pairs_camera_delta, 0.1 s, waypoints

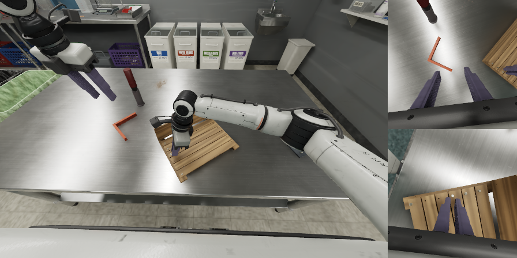R -83 96 553, -23 65 73, -21 -76 61, 11. L -316 -118 452, 5 46 89, 98 15 -13, 56. Base. Head 2 51. Camera 531, 0 -63 -78

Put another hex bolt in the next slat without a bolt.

R: position x=+10 y=-7 z=-7 rotation rx=-0.1 ry=-0.3 rz=+0.3 | L: position x=+0 y=+0 z=-1 rotation rx=+0.1 ry=+0.0 rz=+0.3 | base forward=+0 left=+0 turn_left=+0.0 | head pan=-0.1 tilt=+0.0
